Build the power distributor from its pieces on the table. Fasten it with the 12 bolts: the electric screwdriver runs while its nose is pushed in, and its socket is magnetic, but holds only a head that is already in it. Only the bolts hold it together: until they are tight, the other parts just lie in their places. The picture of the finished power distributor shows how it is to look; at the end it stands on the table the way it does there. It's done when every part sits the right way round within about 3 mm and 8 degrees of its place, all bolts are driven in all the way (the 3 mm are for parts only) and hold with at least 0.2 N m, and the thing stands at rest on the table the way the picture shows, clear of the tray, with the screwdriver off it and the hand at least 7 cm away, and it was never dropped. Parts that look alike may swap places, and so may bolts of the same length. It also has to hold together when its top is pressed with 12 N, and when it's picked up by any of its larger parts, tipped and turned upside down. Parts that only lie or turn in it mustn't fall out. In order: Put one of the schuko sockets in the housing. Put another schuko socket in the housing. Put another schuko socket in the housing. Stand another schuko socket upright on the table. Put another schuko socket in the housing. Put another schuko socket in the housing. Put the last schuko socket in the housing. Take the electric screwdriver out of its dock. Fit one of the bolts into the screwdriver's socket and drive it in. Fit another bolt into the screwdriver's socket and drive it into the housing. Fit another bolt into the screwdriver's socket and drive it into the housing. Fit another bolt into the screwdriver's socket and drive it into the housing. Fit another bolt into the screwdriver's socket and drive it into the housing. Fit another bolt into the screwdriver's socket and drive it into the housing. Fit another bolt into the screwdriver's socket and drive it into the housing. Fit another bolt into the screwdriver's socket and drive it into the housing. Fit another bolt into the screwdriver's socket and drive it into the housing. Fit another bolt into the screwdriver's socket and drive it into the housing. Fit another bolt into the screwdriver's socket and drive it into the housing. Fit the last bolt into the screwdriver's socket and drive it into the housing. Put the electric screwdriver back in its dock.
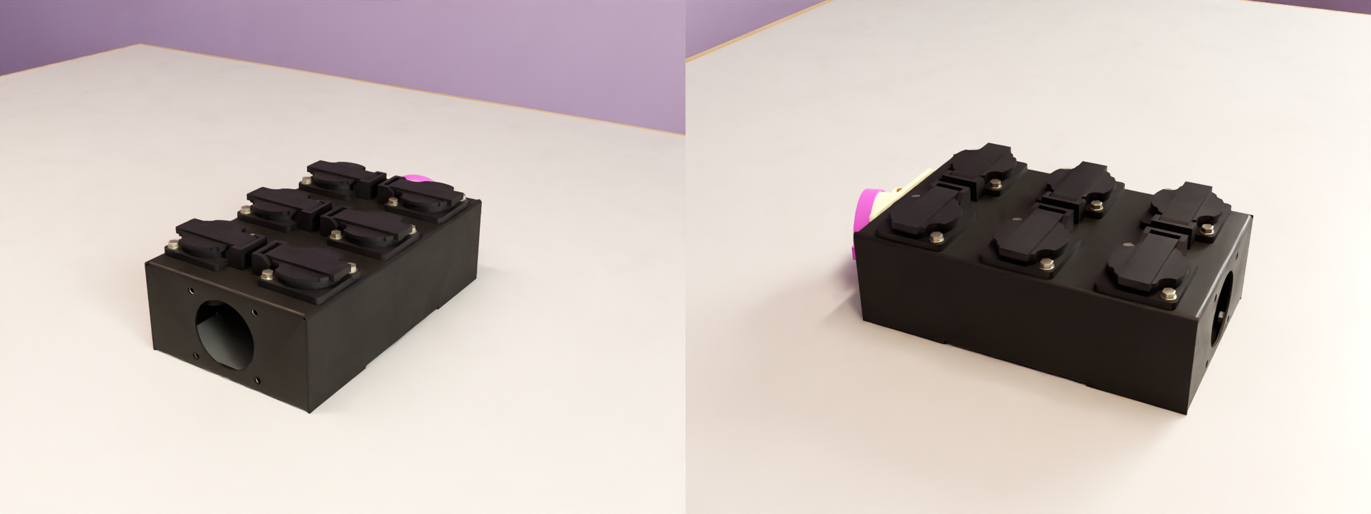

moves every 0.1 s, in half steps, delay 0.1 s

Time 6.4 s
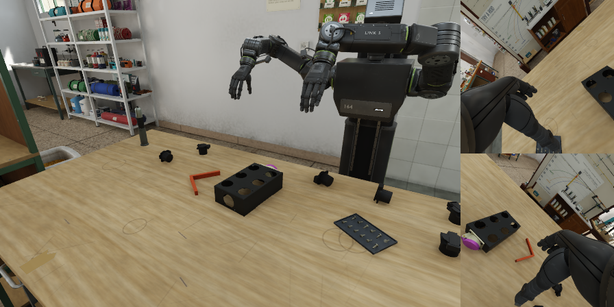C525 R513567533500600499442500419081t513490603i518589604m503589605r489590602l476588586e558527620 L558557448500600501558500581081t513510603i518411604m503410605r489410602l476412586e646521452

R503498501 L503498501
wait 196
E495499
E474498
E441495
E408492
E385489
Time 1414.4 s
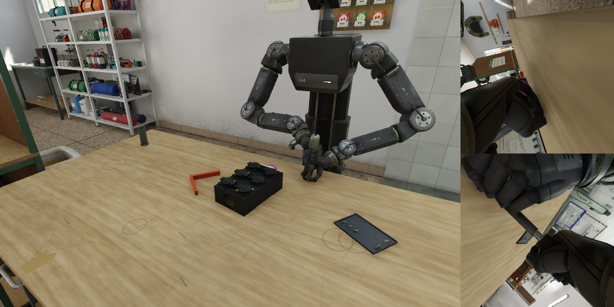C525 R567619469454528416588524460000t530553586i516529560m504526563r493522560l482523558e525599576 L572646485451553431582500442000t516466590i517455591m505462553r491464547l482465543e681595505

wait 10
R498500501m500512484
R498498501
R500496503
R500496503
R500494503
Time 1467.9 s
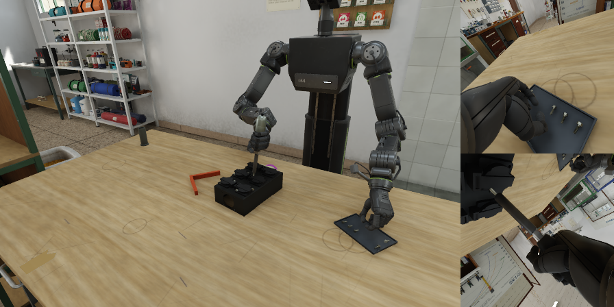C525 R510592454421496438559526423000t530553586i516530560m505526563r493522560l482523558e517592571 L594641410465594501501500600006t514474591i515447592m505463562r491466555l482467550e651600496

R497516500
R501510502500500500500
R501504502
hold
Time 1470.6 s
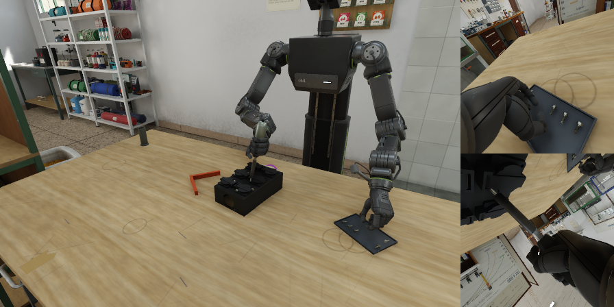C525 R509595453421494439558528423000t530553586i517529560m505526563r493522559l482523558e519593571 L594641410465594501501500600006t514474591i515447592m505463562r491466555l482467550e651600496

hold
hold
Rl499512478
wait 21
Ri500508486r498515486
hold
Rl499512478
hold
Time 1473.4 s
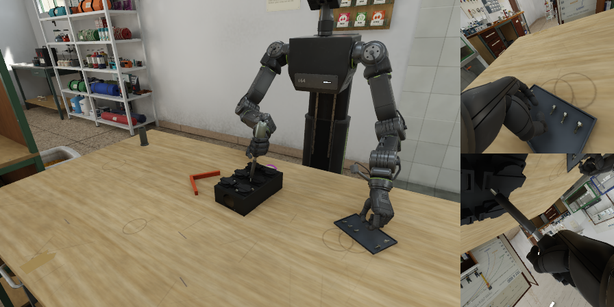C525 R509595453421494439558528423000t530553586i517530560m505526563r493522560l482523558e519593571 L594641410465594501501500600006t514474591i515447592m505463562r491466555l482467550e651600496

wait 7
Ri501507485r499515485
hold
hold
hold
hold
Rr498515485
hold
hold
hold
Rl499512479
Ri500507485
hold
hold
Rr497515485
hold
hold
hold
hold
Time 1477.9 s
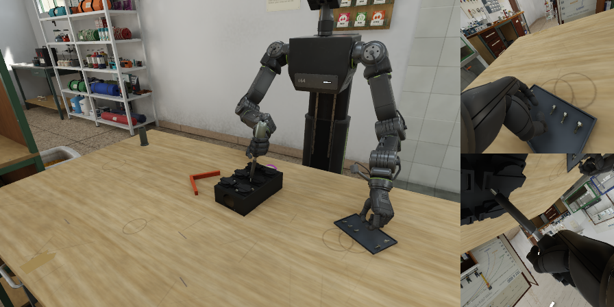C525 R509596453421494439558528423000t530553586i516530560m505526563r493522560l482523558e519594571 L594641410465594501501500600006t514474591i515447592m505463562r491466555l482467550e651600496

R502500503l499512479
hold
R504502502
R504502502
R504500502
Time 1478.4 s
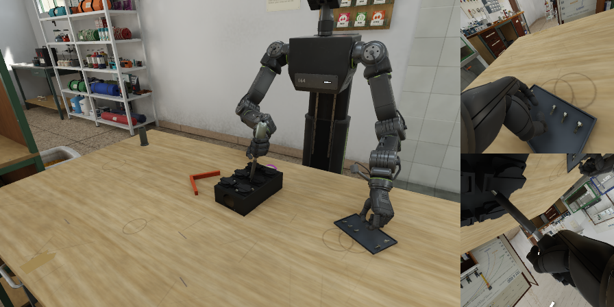C525 R510596453421494439558528423000t530553586i517530560m505526563r493522559l482523558e519594570 L594641410465594501501500600006t514474591i515447592m505463562r491466555l482467550e651600496

Rr497515485
R502498503500500497500
R497500502500500493500l499512478
R490502503500500487500r498515485
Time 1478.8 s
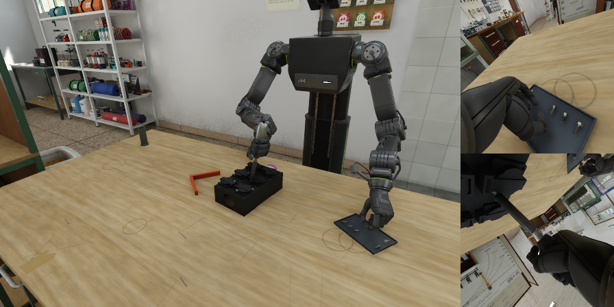C525 R510596453421494439558527423000t530553586i517530560m505526563r492522559l482523558e519594571 L594641410465594501501500600006t514474591i515447592m505463562r491466555l482467550e651600496

R481506502500498483500
R477506502500498477500
R474504502500498477500
R477502502502498479500
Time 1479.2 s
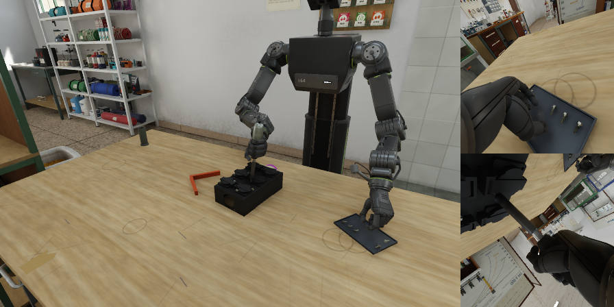C525 R507598453422502438561522424000t530553586i517530560m505526563r492522559l482523558e517593571 L594641410465594501501500600006t514474591i515447592m505463562r491466555l482467550e651600496

R481502502500498483500i500507485r499515485
R487500502500500487500
R491500502
hold
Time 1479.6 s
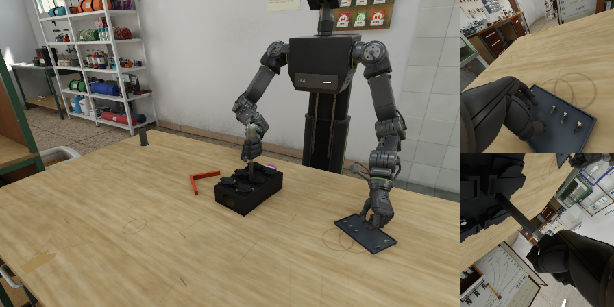C525 R504599452423509437563516424000t530553586i516530560m505526563r493522559l482523558e515591571 L594641410465594501501500600006t514474591i515447592m505463562r491466555l482467550e651600496

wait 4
Rr498515486
Re510506500
hold
hold
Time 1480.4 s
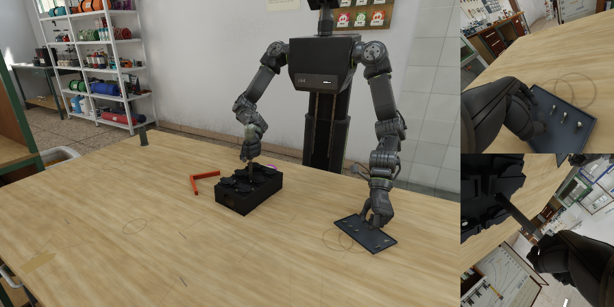C525 R503599452422510438563516424000t530553586i516530560m505526563r493522560l482523558e516592571 L594641410465594501501500600006t514474591i515447592m505463562r491466555l482467550e651600496

hold
hold
Rr498515485
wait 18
Ri501507484
hold
hold
Rl500512479
hold
hold
hold
hold
hold
Rl498511479
hold
hold
Ri500507485
hold
hold
hold
hold
hold
hold
hold
hold
hold
hold
hold
Rl500512479
R501498502
R502500499
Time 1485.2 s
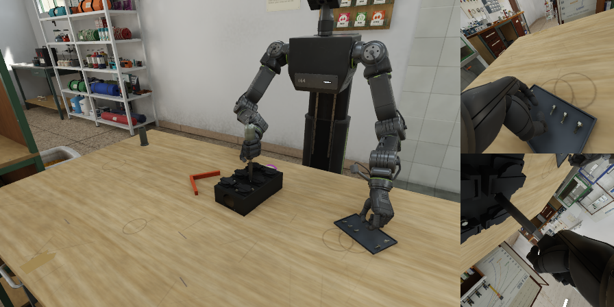C525 R503599452422509438563516424000t530553586i516530560m505526563r493522560l483523558e517592571 L594641410465594501501500600006t514474591i515447592m505463562r491466555l482467550e651600496

Ri501507485
R502500499
R500500503
R499500506
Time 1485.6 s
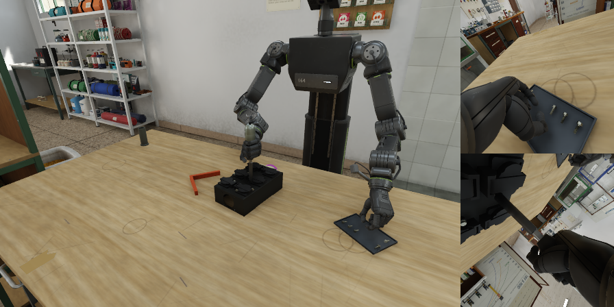C525 R504599452423510438563516424000t530553586i517530560m505526563r493522560l483523558e517592571 L594641410465594501501500600006t514474591i515447592m505463562r491466555l482467550e651600496

R499502508
R499502508l498511479
R499502508
R500500507
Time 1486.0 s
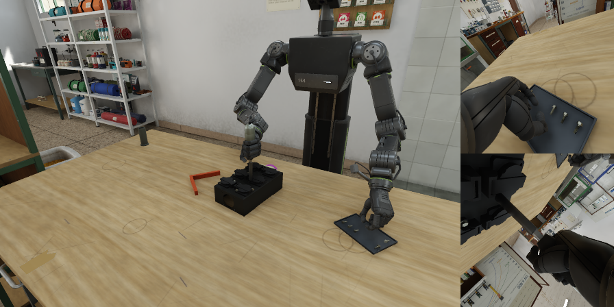C525 R503599453423510438563516424000t530553586i517530560m505526563r493522560l482523558e517592571 L594641410465594501501500600006t514474591i515447592m505463562r491466555l482467550e651600496

R500500503
R500502500
R499506498
R499510498r499515484
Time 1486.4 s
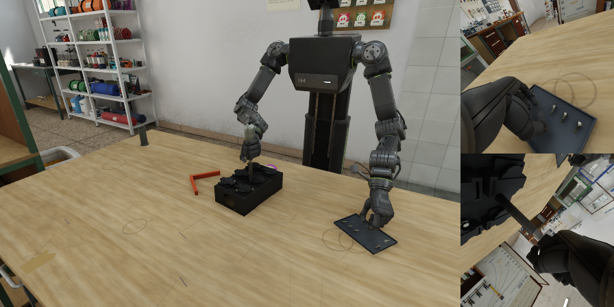C525 R503600453422510438563516424000t530553586i517529560m505526563r493522560l482523558e517592571 L594641410465594501501500600006t514474591i515447592m505463562r491466555l482467550e651600496

R499510498i500507485
R497510500
R498508501r498515485
R498508501
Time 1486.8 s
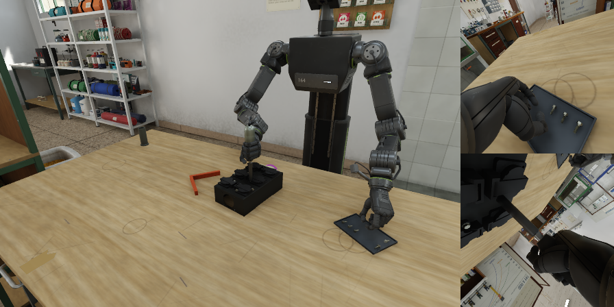C525 R503601452423511438563516424000t530553586i516529560m505526563r493522559l482523558e517592571 L594641410465594501501500600006t514474591i515447592m505463562r491466555l482467550e651600496

R498508501498500501500
Rl500512479
hold
R498508501
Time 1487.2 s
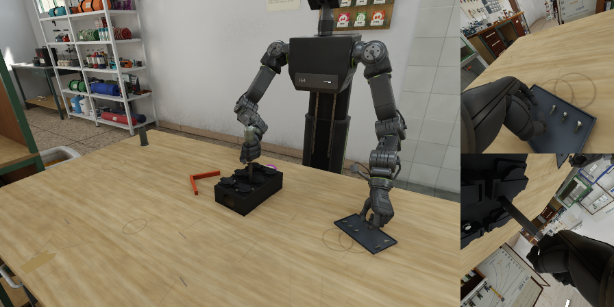C525 R503601452423511437564516424000t530553586i516529560m504526563r493522559l483523558e517592571 L594641410465594501501500600006t514474591i515447592m505463562r491466555l482467550e651600496

Rm501512484
hold
Ri501507485
Rm500512484
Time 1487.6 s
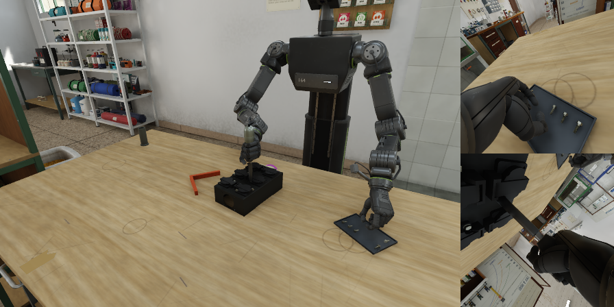C525 R503601452423511437564516424000t530553586i516529560m505526563r493522559l483523558e517592570 L594641410465594501501500600006t514474591i515447592m505463562r491466555l482467550e651600496

hold
R500508503
hold
Rl498511479
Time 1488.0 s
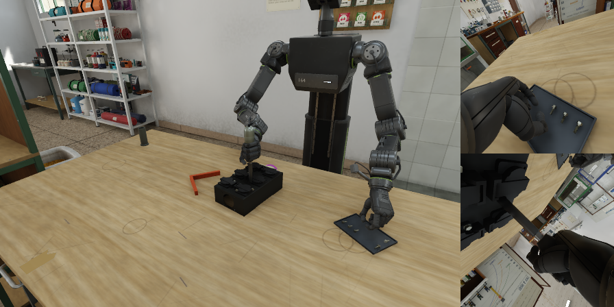C525 R503601452423511437564516424000t530553586i517529560m505526563r493522559l483523558e517592571 L594641410465594501501500600006t514474591i515447592m505463562r491466555l482467550e651600496

R498508501
hold
Rr498515486
R500508503
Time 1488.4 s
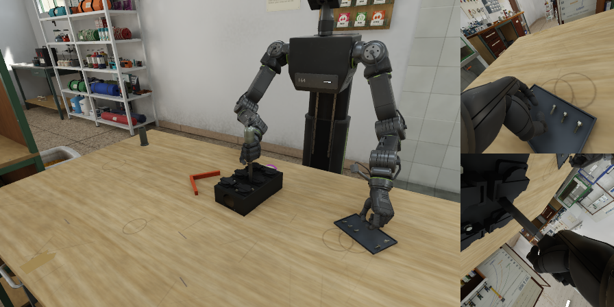C525 R503602452423511437564516424000t530553586i516529560m505526563r493522559l482523558e517592571 L594641410465594501501500600006t514474591i515447592m505463562r491466555l482467550e651600496

hold
Rm499512484
hold
Rl500512478
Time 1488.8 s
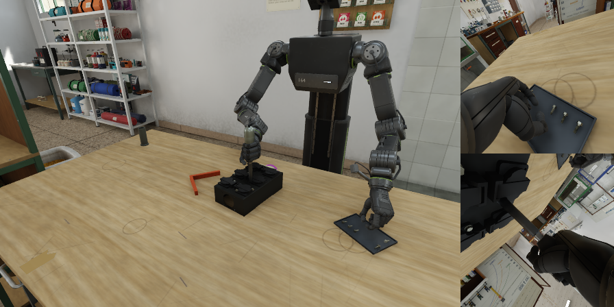C525 R503602452423511437564516424000t530553586i516529560m504526563r493522560l482523558e517592571 L594641410465594501501500600006t514474591i515447592m505463562r491466555l482467550e651600496

hold
Rm500512484
hold
hold
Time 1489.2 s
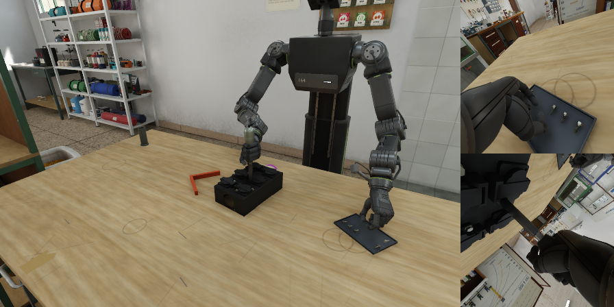C525 R503602452423511437564516424000t530553586i516529560m504526563r493522560l483523558e517592571 L594641410465594501501500600006t514474591i515447592m505463562r491466555l482467550e651600496

hold
hold
hold
R498502501r499515485
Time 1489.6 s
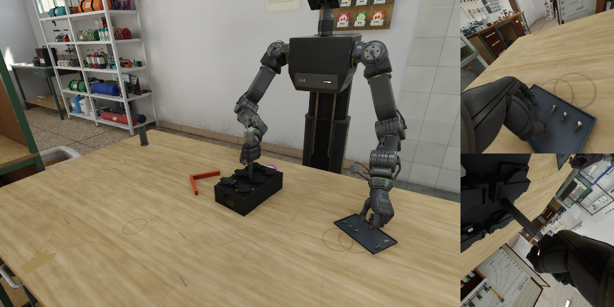C525 R503602452423511437564516425000t530553586i517529560m504526563r493523560l483523558e517592571 L594641410465594501501500600006t514474591i515447592m505463562r491466555l482467550e651600496

R500498503
R500494503
R501494504l499511478
R501494504m501512484
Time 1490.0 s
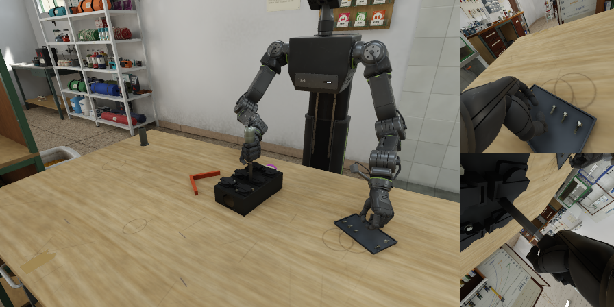C525 R503601452423511437564516424000t530553586i517529560m504526563r493523560l483523558e517592571 L594641410465594501501500600006t514474591i515447592m505463562r491466555l482467550e651600496

Ri500508486
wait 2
Rl498511478
Rr498514484
Rm500512483
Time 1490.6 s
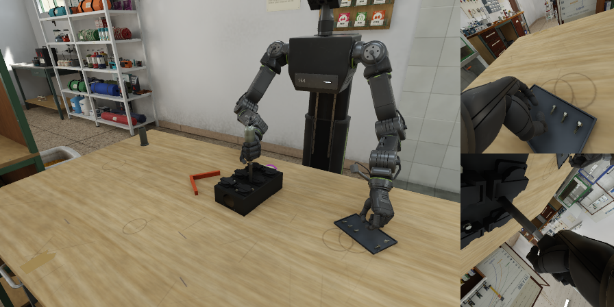C525 R503601453423510437563516424000t530553586i517530560m504526563r493522560l482523558e517593571 L594641410465594501501500600006t514474591i515447592m505463562r491466555l482467550e651600496

hold
hold
Rl499512478
Rm499512483
Ri500508487r498515485
hold
Rl499512478
hold
hold
Rm500512483
hold
hold
hold
hold
hold
Rm501512483
hold
hold
Ri501508487
hold
hold
Rm500512483
hold
hold
hold
Ri500508488
Rm499512483
hold
hold
hold
Rl500512478
hold
hold
Rm500512483
hold
Rl499511478
hold
hold
Rl499511478
Rm501512483
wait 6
Rm500511483
hold
hold
hold
Rl498511478
Rm499511483
hold
hold
hold
Rl499512478
hold
hold
Rm500511482l499512478
hold
hold
Rm501512483
hold
hold
Rl499512478
Rr499515486
hold
hold
hold
Rm500512483r498515485
hold
hold
hold
Ri499508488m499512483
hold
hold
hold
Rl500512478
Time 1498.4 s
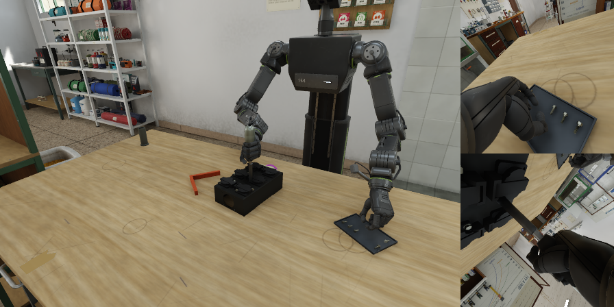C525 R503601453423510437563516424000t530553586i516530560m504526563r493523560l482523558e517593571 L594641410465594501501500600006t514474591i515447592m505463562r491466555l482467550e651600496

hold
Rm500512483r498514484
Ri500508487
hold
Rl499511478
Rm501512483
hold
hold
hold
Rl499511478
hold
hold
hold
Rm500512483
Rr499515485
hold
hold
hold
hold
hold
Rr498515485l498511478
Rm499512483
hold
hold
Rl499512478
hold
Rm500512483
Rl499512478
hold
hold
hold
Rm501512483
Ri501508488
hold
Rl499512478
hold
hold
Ri500508488m500512483
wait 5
Rr498515485
Rm499512483
hold
hold
hold
Rm500512483l500512478
hold
hold
L498500501
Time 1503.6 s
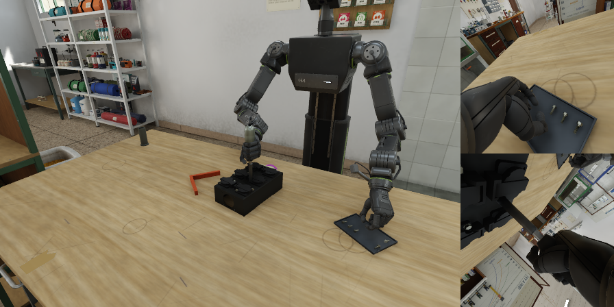C525 R503601453423510437563516424000t530553586i517530559m504526563r493522560l483523559e517593571 L594641410465594501501500600006t514474591i515447592m505463562r491466555l482467550e651600496

L494502502
Rl499511478 L491504502
L490506503
L490506503
L490508503
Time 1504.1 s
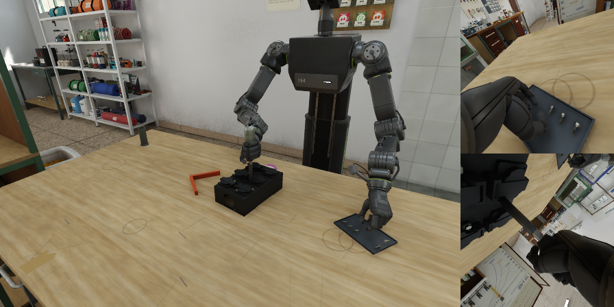C525 R503601453423510437563516424000t530553586i517530559m504526563r493522560l483523558e517593571 L592642410465594501501500600006t514474591i515447592m505463562r491466555l482467550e650600496

Ri499508488l499511478 L490508503
Rm501512483 L490508503
L491506502
L491506502
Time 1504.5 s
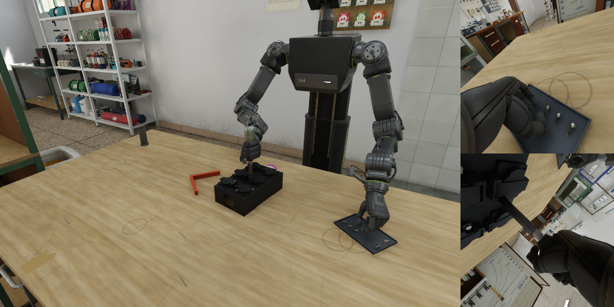C525 R503601453423510437563516424000t530553586i516530559m505526563r493522560l482523558e517593571 L591644410465594501501499600006t514474591i515447592m505463562r491466555l482467550e648600496

L491508502
L491508502
Rm500512483 L494508502
L497508502
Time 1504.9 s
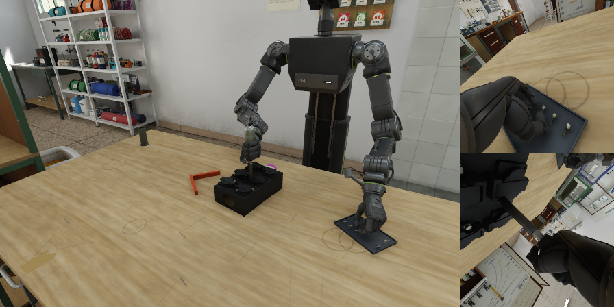C525 R503601453423510437563516424000t530553586i516530559m505526563r493522560l482523558e517593571 L589645410465594501501499600006t514474591i515447592m505463562r491466555l482467550e647600496

L500508503
L500508503
Ri500508488 L500508503
L500506503
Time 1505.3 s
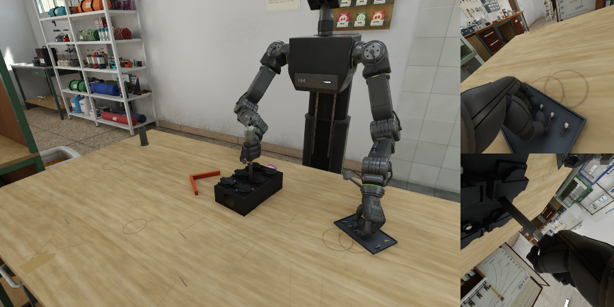C525 R503601453423510437563516424000t530553586i516530559m505526563r493522560l482523558e517593571 L589647410465594501501500600006t514474591i515447592m505463562r491466555l482467550e646600496

Rl498511478 L500506503
L501508502
R501498502500500500500 L501498502t500501500
hold
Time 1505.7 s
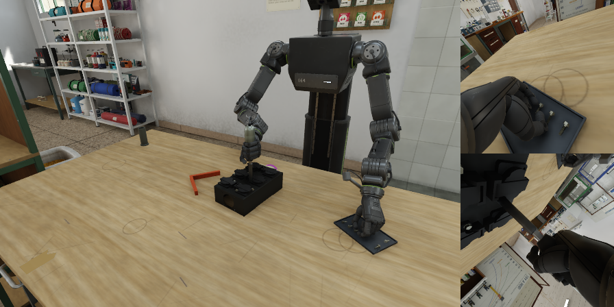C525 R503601453423510438563516424000t530553586i516530559m505526563r493522560l482523558e517593571 L589647410465594501501500600005t515473590i515448591m505463562r491466555l482467550e646600496

hold
Rl499512478
R500498503 Li500499501
Lt500501501
Rm499512483l499512478 Lt500500501
hold
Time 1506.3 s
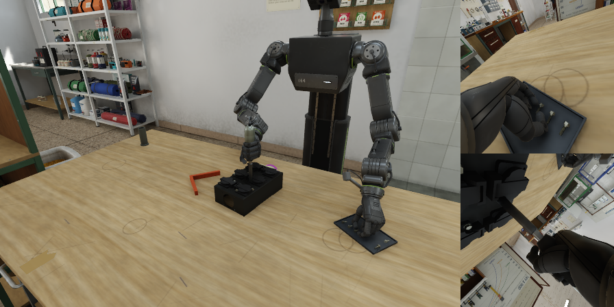C525 R503601453423510438563516424000t530553586i516530559m504526563r493522560l482523558e517593571 L589647410465594501501500600006t515474590i515447591m505463562r491466555l482467550e646600496

Li500500499
hold
Lt500500499
hold
Rm500512483 Li500500501
Rl500512478
hold
Lt500500501
Rm501512483
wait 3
Rl499511478
hold
Li499500500
Rl499511478
Rm500512484 Li499500499
Lt500500499i500501499
Ri500508487 Lt500497499i500504499m500500499r500500499
Lt501495498i501506498m500500497r500500497l500500498
L498498501l501500498
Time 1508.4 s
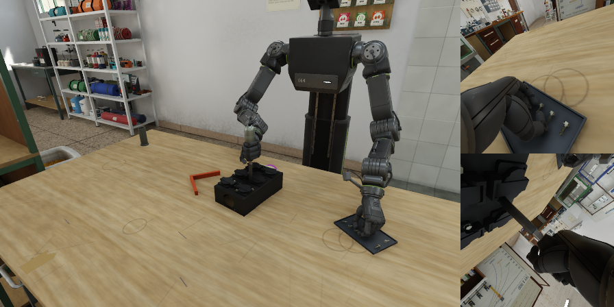C525 R503601453423510437563516424000t530553586i517530559m505527563r493522560l482523558e517593571 L589647410465594501501500600001t515471589i515451590m506463561r491466554l482467549e646600496

Rm499512483 L500498503t501496499i501504499m500500497
Lt500497499m500500497r500500498l501500498
Li500502500r500500498
L501498502t500498500m500500497r500500498l500500498
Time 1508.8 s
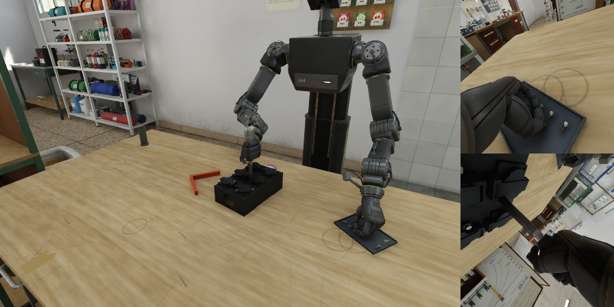C525 R503601453423510438563516424000t530553586i517530559m504526563r493522560l482523558e517593571 L589647410465594501501500600000t515468588i516454590m506463557r492466551l483467546e646600496

Lt500497499i500503499r500500498l500500498
Rm500512483l498511478 Lt499502502i499498502m500500498r500500498
Lm500500501r500499500l500499500
Lm500500503r500500502l500500502
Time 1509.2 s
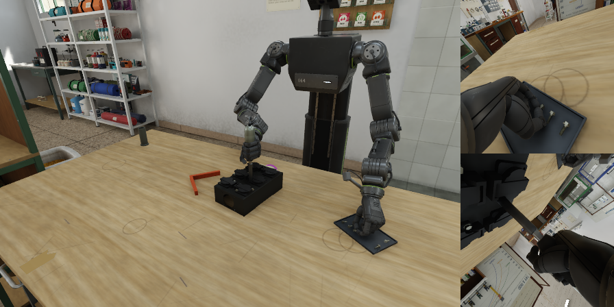C525 R503601453423510437563516424000t530553586i517530559m504526563r493522560l482523558e517593571 L589647410465594501501500600000t515468590i515453591m506463555r492466550l482467545e646600496

Li500499500m500500506r500500505l500501505
Rl499512478 Li500499500l500501504
Rm501512483r498514484 Lt500497500i500503500m500500504r500500503l500500503
L500500503t500495500i500505500
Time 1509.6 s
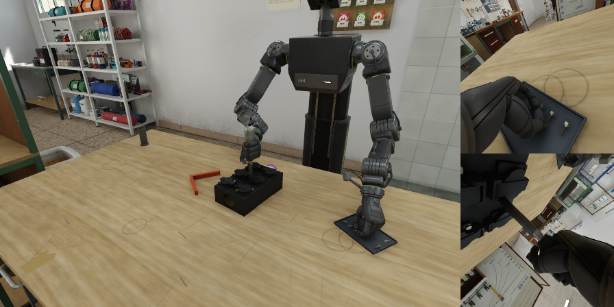C525 R503601453423510437563516424000t530553586i517530559m505526563r493522559l482523558e517593571 L589647410465594501501500600000t514468590i515453592m506463562r492466555l482467550e646600496

L500496503i501505500
Rl499512478 Lt500501500i500501500
Lt501498498i501503497m500500499l500500499
L500504503t501497498i501504497m500500497r500500498l500500498
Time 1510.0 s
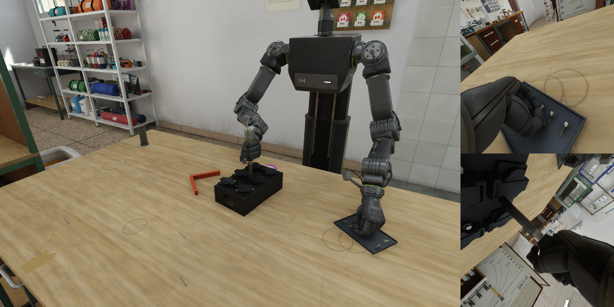C525 R503601453423510437563516424000t530553586i517530559m505526563r493522559l482523558e517593571 L589647410465594501501500600000t514467590i516455592m506463562r492466555l482467550e646600496

Rr499515485 Lt501495498
Lt500495498i500504498m500500497r500500498l501500498
Lt500496498m500500497r500500498l501500498
Rl499512478 L501500502r500500498
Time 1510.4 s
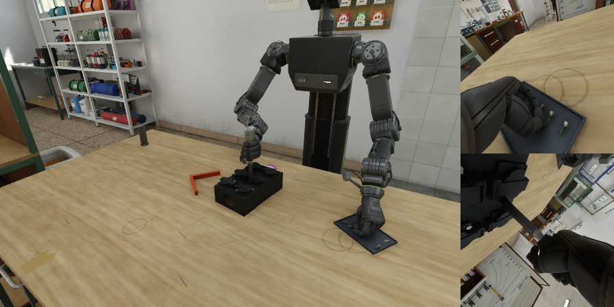C525 R503601453423510437563516424000t530553586i517530559m505526563r493522559l482523558e517593571 L589647410465594501501500600000t515466590i516455591m506463558r492466552l483467547e646600496

Rm500511483 Li501504498m500500497r500500498l500500498
Lr500500498l500500498
Lt501495498i501505498m500500497r500500498
Lr500500498l500499498
Rm499511483r498515486 Lm500499498r500499498
Lt500495498
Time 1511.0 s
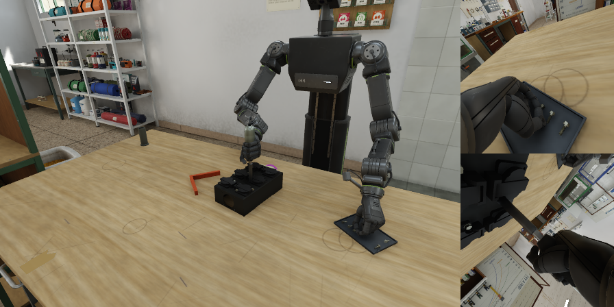C525 R503601453423510438563516424000t530553586i517530559m504526563r493523560l482523558e517593571 L589647410465594501501500600000t515467590i516455592m506463553r492466549l482466544e646600496

Lr500499499l500499499e482506509
Lr500499499
hold
hold
